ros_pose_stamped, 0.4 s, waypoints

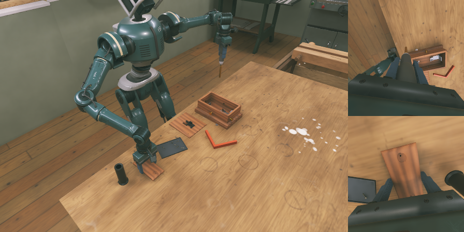R 474 -398 21, 1 0 -100, 1 -100 0, 74. L 370 330 305, 0 0 -100, 87 -49 0, 35. Base. Camera 1064 -765 905, -55 53 -65, 72 70 -5
right_pose: {position: {x: 0.4736, y: -0.3984, z: 0.0206}, orientation: {x: -1.000, y: -0.007, z: -0.003, w: 0.001}}
right_gripper: {position: 0.0740}
left_pose: {position: {x: 0.3696, y: 0.3295, z: 0.3048}, orientation: {x: -0.863, y: -0.505, z: 0.002, w: 0.001}}
left_gripper: {position: 0.0353}
base: {forward: 0.0000, left: 0.0000, turn_left: 0.000}

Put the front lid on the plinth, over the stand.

right_pose: {position: {x: 0.4652, y: -0.3588, z: 0.0604}, orientation: {x: -0.995, y: -0.100, z: 0.000, w: 0.003}}
right_gripper: {position: 0.0640}
left_pose: {position: {x: 0.3693, y: 0.3295, z: 0.3059}, orientation: {x: -0.863, y: -0.506, z: 0.002, w: 0.001}}
left_gripper: {position: 0.0003}
base: {forward: 0.0000, left: -0.0002, turn_left: 0.000}
